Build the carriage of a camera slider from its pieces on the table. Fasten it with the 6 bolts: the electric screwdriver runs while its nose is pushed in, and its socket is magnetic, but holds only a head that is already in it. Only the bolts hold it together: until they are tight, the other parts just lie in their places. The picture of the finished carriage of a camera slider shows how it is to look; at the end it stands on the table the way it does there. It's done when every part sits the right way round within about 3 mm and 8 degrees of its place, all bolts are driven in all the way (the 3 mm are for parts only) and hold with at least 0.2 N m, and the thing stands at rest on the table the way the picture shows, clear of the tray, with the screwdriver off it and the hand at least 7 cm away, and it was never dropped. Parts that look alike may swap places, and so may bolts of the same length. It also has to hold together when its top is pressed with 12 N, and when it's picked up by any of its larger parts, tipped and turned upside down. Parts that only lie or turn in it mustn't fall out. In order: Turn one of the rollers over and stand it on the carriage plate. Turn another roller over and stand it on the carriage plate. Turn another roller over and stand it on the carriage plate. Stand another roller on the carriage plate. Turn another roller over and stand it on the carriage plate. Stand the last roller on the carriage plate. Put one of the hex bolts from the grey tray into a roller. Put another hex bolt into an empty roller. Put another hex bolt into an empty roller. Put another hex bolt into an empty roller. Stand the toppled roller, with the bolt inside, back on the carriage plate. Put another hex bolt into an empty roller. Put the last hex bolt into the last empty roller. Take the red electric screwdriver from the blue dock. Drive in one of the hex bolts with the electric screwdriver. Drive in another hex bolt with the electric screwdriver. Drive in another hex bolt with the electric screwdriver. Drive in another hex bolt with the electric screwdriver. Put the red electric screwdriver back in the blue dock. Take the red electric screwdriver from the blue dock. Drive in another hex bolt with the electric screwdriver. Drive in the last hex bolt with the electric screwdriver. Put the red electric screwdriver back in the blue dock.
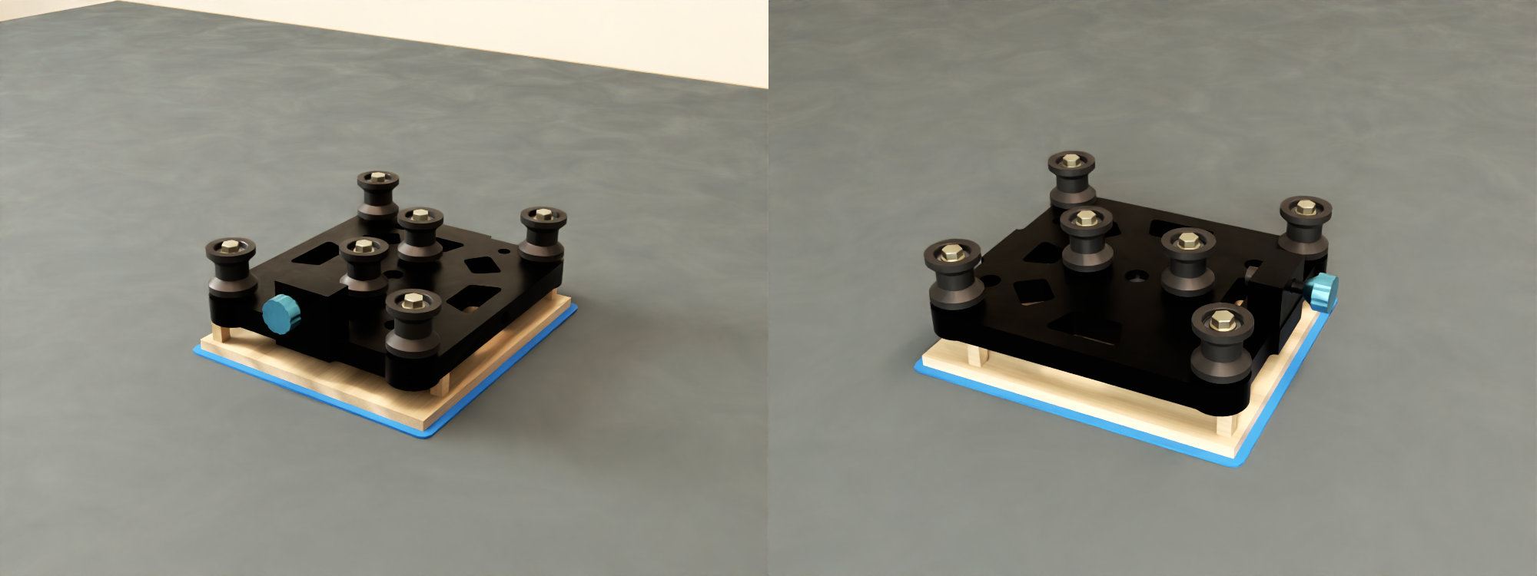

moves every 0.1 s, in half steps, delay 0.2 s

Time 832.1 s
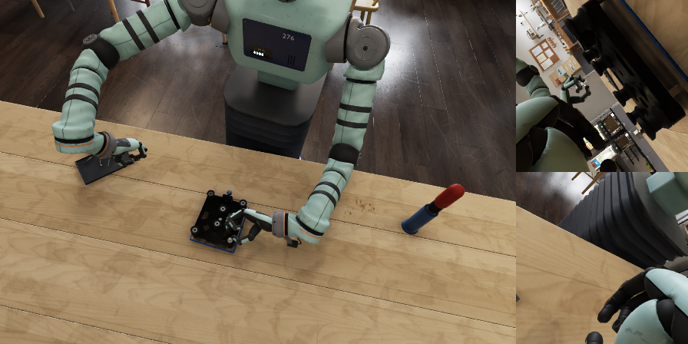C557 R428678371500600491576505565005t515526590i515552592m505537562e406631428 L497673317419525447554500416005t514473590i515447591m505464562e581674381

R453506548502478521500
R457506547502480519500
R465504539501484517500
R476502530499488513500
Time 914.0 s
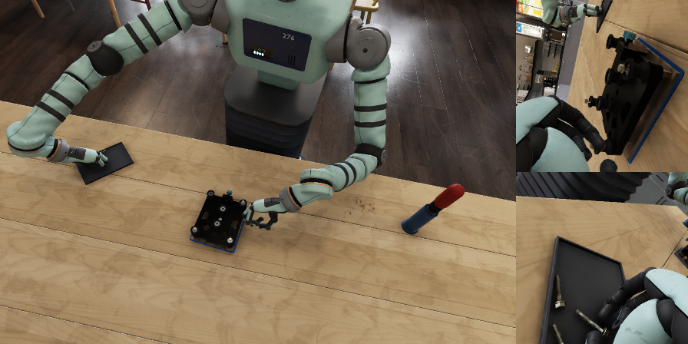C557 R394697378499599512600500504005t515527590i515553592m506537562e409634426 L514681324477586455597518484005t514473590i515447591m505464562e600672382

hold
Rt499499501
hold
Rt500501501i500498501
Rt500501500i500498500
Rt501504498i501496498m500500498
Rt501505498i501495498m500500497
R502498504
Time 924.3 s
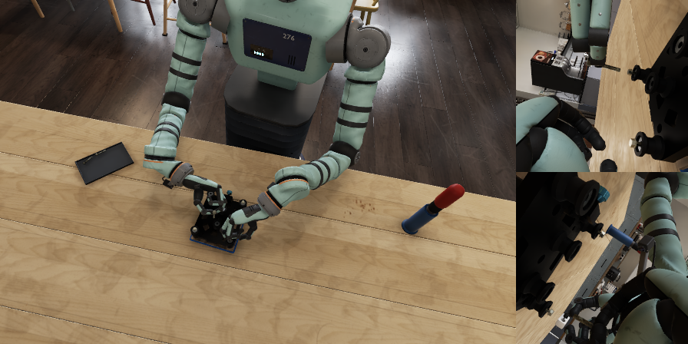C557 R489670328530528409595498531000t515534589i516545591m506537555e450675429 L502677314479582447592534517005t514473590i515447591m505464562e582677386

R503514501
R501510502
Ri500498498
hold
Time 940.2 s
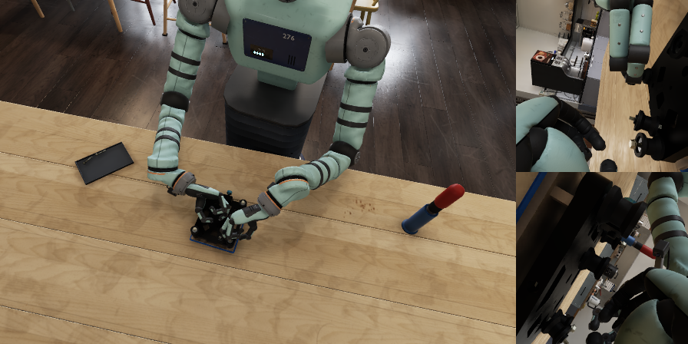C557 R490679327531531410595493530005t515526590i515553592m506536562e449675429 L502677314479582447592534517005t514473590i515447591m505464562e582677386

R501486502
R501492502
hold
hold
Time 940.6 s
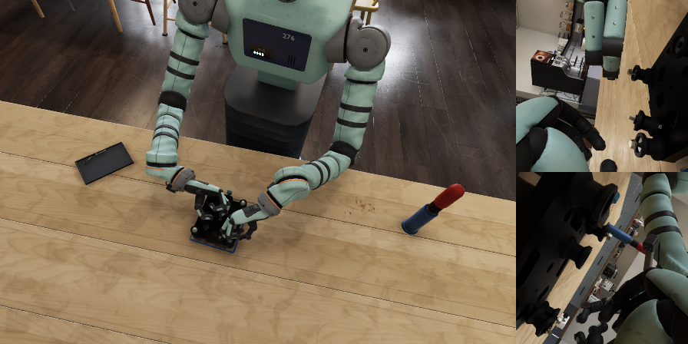C557 R490674327531531410595493530005t515526590i515553592m506536562e447674429 L502677314479582447592534517005t514473590i515447591m505464562e582677386

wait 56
R501496502 L504496498
R501492502t500499500i500501500 L511494495
R503488501501504502500t499494501i499506500 L528490488
R504484500503510503500 L545486479e526494489
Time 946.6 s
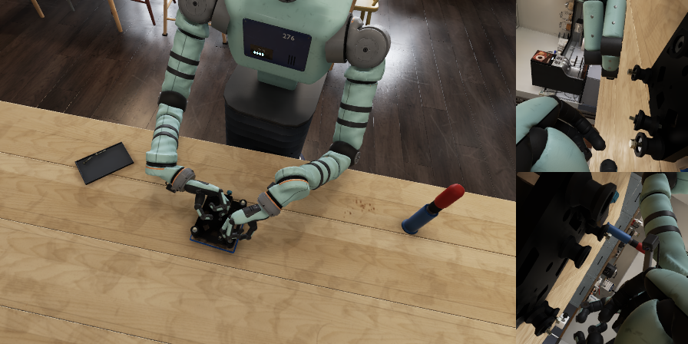C557 R490674327531531410595493530005t515526590i515553592m506536562e447674428 L502677314479582447592534517005t514473590i515447591m505464562e583676386

R507484501507516506500 L565480468
R511486500511522506500t500498500 L579476460
R513490499513528505500 L585474455
R514492496514530507500 L584474453
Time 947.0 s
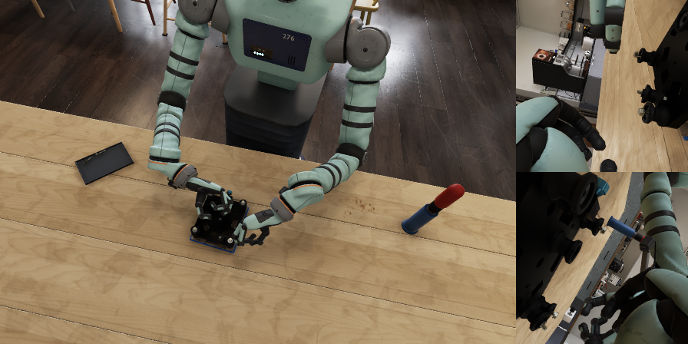C557 R490671327524534409597494523014t514521591i514558592m506536562e446674429 L511674309479582447592534517005t514473590i515447591m505464562e589675383

R514494496514532507500 L584474453e546472480
R514494496513534505500e529504492 L585474455
R514494496513534505500e525500487 L575476461
R514494496514534503500e525498483 L562480467
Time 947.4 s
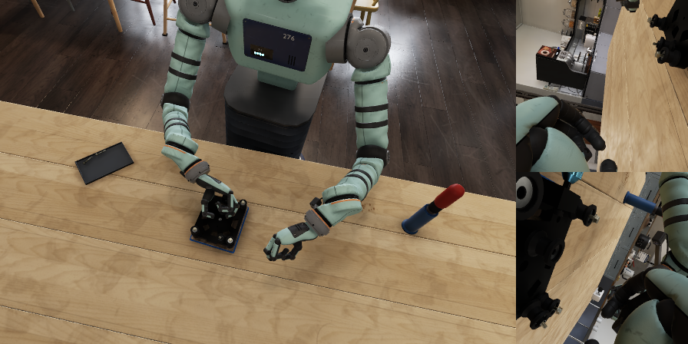C557 R492671325502545410600498501015t514520591i514559592m506536562e450675428 L530669298479582447592535517005t514473590i515447591m505464562e601669378

R514496496514534503500e528496479 L543486477
R511496495514534503500e529494477 L523490488
R511494495513534501500e531492476 L509492496
R511496495512534502500e533490475
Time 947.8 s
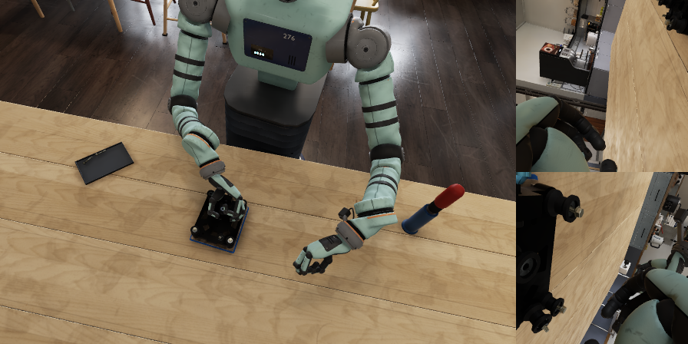C557 R495671324481552417598501479015t514520591i514559592m506536562e456675425 L543666291479582447592535517005t514473590i515447591m505464562e608664376

R511496495512536502500e527484471
R512496497513536499500e521480467 L499498503
R513498495512534497500e523478466
R510498493510534498500e527478467
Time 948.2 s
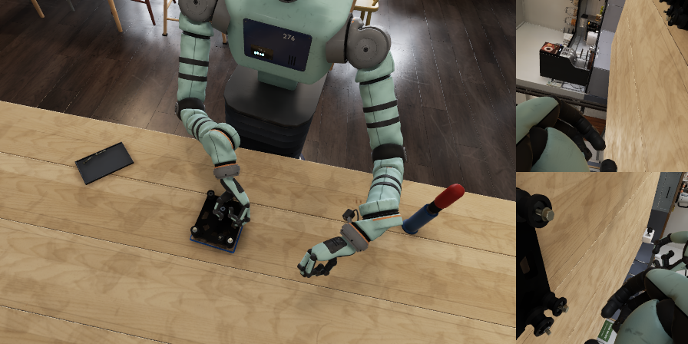C557 R497671323458560432587507451015t514520591i514559592m506536562e462673420 L545665290479582447592535517005t514473590i515447591m505464562e609663375

R510496493510536498500e530476468
R510498493510536498500e532474469
R511498495509534496500e528470469
R509498496509534496500e523466466
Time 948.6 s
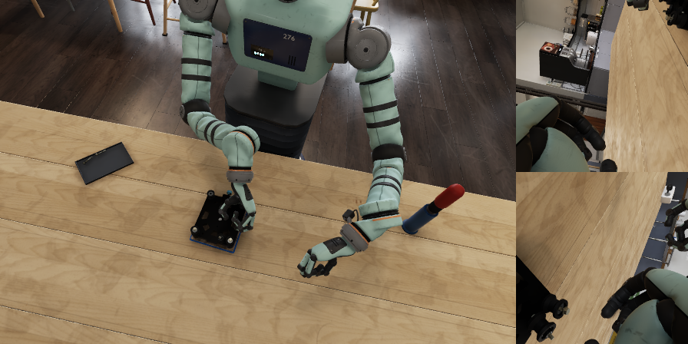C557 R498671321444565449574510433015t514520591i514559592m506536562e468668413 L545665290479582447592535517005t514473590i515447591m505464562e609664375

R506498493507536497500e523464466
R505500491507536495500e526464469
R503500492506534493500e527464471
R506498493506534493500e528462473
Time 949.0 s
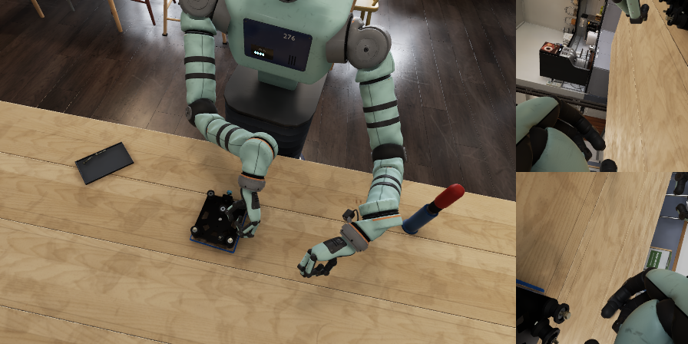C557 R500672320434570473550514415015t514520591i514559592m506536562e474661406 L545665290479582447592535517005t514473590i515447591m505464562e609664375

R504500494505536491500e526460474
R501500493502536490500e524460475
R499500494501534491500e520458476
R499500494500534489500
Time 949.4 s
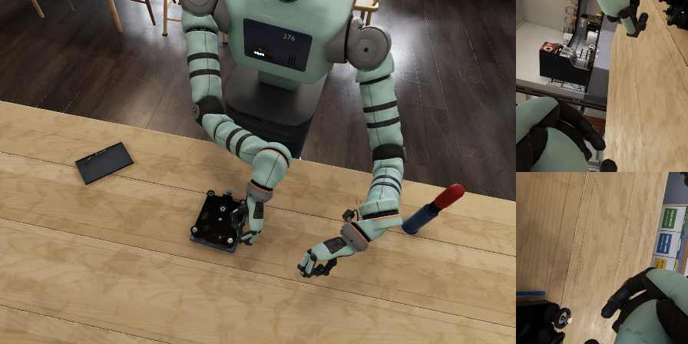C557 R501673318433574494526517405015t514520591i514559592m506536562e480654400 L545665290479582447592535517005t514473590i515447591m505464562e609664375

R497500493499532487500e515458478
R495500493497532488500
R491498495495530489500e505464481
R494500496496524491500
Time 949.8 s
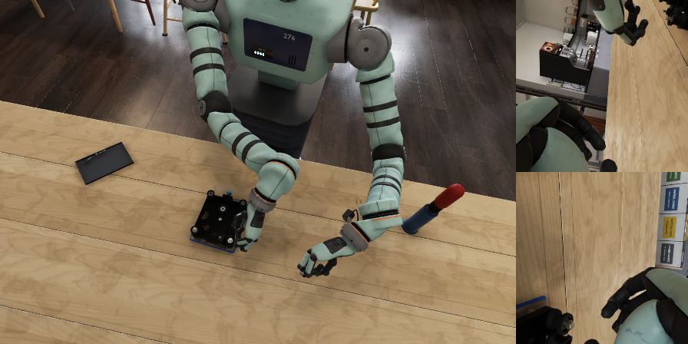C557 R501674317440579512502516401015t514520591i514559592m506536562e485645396 L545665290479582447592535517005t514473590i515447591m505464562e609663375

R493498499498516494500e499476487
R496496502498508496500
hold
R499496503499500498500
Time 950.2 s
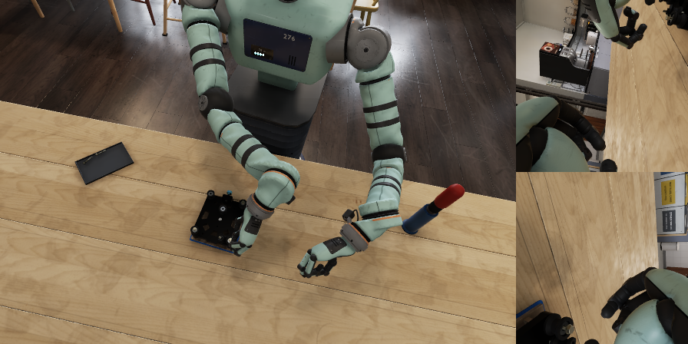C557 R500675315448583520484514402015t514520591i514559592m506536562e486639393 L545665290479582447592535517005t514473590i515447591m505464562e609664375

hold
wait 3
Rt500498503i499503504
Rt500491510i498511511
Rt501480513i499522512
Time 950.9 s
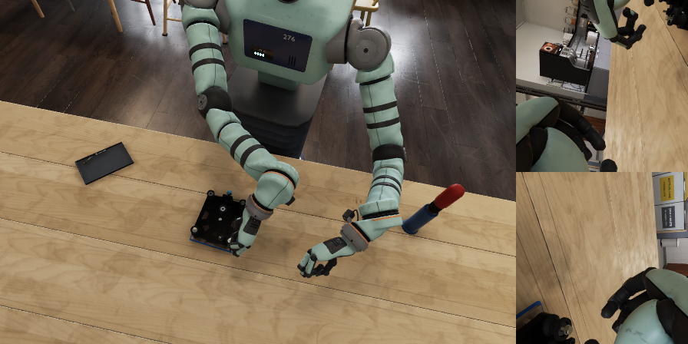C557 R499675315449583521483514402015t514520591i514559592m506536562e485639392 L545665290479582447592535517005t514473590i515447591m505464562e609664375

Rt501474509i500525507
Rt499479503i501515502
Ri501507499
hold
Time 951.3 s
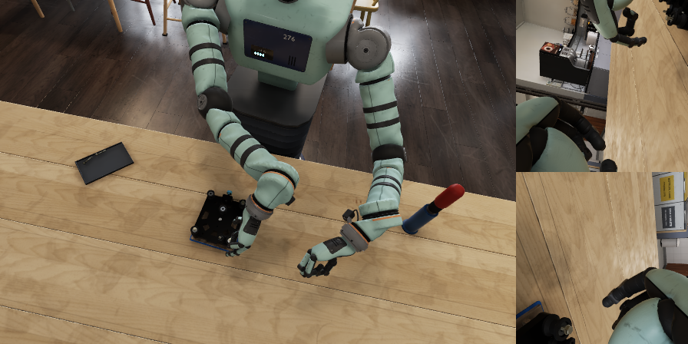C557 R499675315449583521483514402051t515497605i512585605m506536562e485639392 L545665290479582447592535517005t514473590i515447591m505464562e609664375

hold
Rt499499500
Rt499508501i499496501
Rt500511501i500491501
Rt500512501i500488500
Rt500509500i500492499
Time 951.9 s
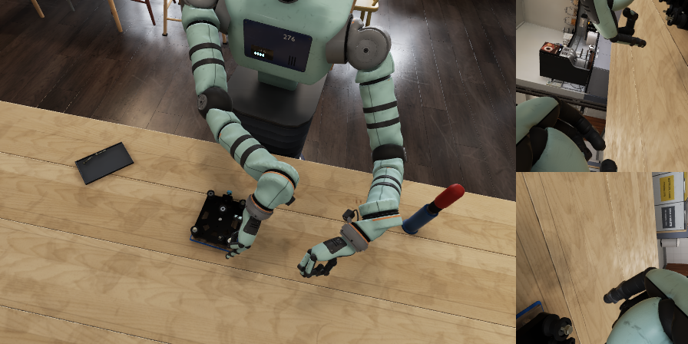C557 R499675315449583521483514402058t513491604i513586605m506536562e485639392 L545665290479582447592535517005t514473590i515447591m505464562e609664375

Rt500506499
Rt500504498i500494499
Rt500508500i500489500
Rt500511500i500488500
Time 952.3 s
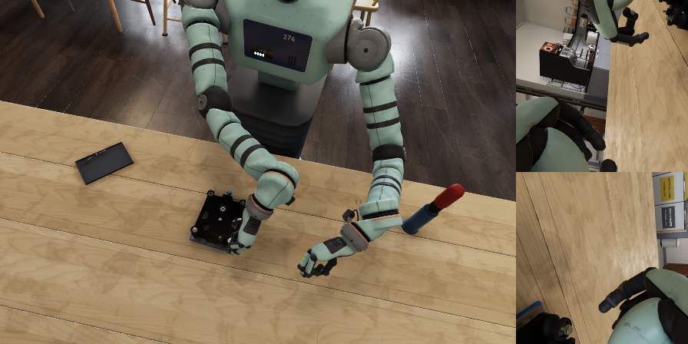C557 R499675315449583521483514402038t513504605i513573606m506536562e485639392 L545665290479582447592535517005t514473590i515447591m505464562e609664375

Rt500511500i500495500
Rt500509500i500495500
Rt500504499i501492499
Rt501517495i503477493m500500498
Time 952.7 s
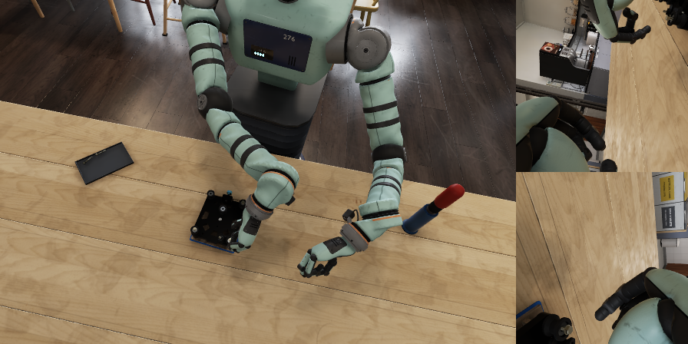C557 R499675315449583521483514402023t513513605i513562605m506536562e485639392 L545665290479582447592535517005t514473590i515447591m505464562e609664375

Rt503531487i505467485m500500497
Rt500497501i499507502m499500500
Rt499488504m499500502
Rm500500502
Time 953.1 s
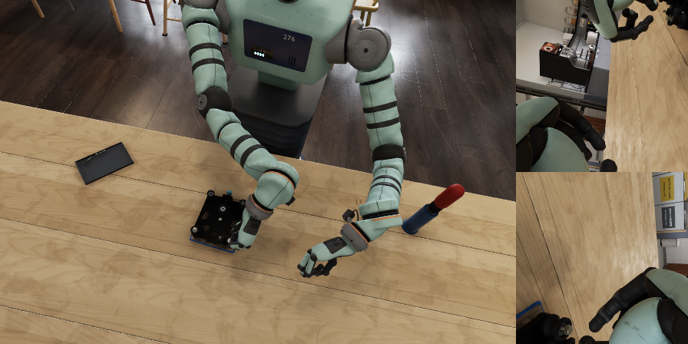C557 R499675315449583521483514402000t514532601i516540599m506537560e485639392 L545665290479582447592535517005t514473590i515447591m505464562e609664375

Rm500500501
hold
hold
hold
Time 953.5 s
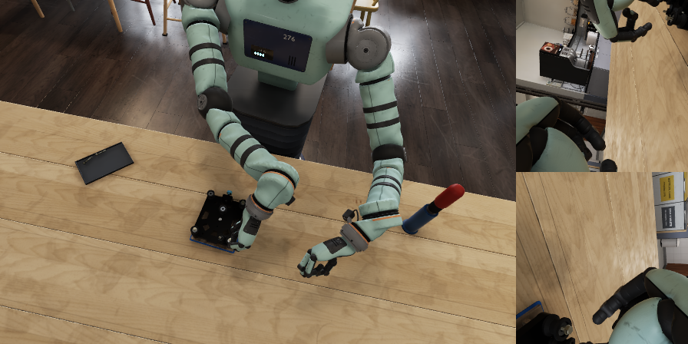C557 R499675315449583521483514402014t513521604i513558605m505536562e485639392 L545665290479582447592535517005t514473590i515447591m505464562e609664375

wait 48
R498498505
R496500506e495494498
R493506505
R487512505e487500499
R485516506
